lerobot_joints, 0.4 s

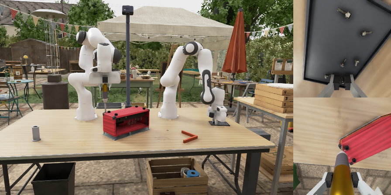R joints -7 -23 31 141 14 61 -171, 443 -172 1078, -3 0 -100, -11 99 0, 34. L joints -53 21 1 151 16 10 31, 295 683 777, 2 -7 -100, 99 17 1, 10. Camera 1767 -81 1281, -97 14 -19, 13 99 2
{"right_j1.pos": -7.3, "right_j2.pos": -22.6, "right_j3.pos": 31.4, "right_j4.pos": 140.7, "right_j5.pos": 13.7, "right_j6.pos": 61.1, "right_j7.pos": -171.3, "right_grip.pos": 42, "left_j1.pos": -52.5, "left_j2.pos": 21.2, "left_j3.pos": 0.5, "left_j4.pos": 151.4, "left_j5.pos": 16.5, "left_j6.pos": 10.5, "left_j7.pos": 31.3, "left_grip.pos": 12}

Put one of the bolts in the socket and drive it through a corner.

{"right_j1.pos": -7.3, "right_j2.pos": -22.4, "right_j3.pos": 31.5, "right_j4.pos": 141.5, "right_j5.pos": 13.7, "right_j6.pos": 60.0, "right_j7.pos": -171.2, "right_grip.pos": 30, "left_j1.pos": -52.7, "left_j2.pos": 21.5, "left_j3.pos": 0.6, "left_j4.pos": 151.3, "left_j5.pos": 16.6, "left_j6.pos": 10.3, "left_j7.pos": 31.1, "left_grip.pos": 24}
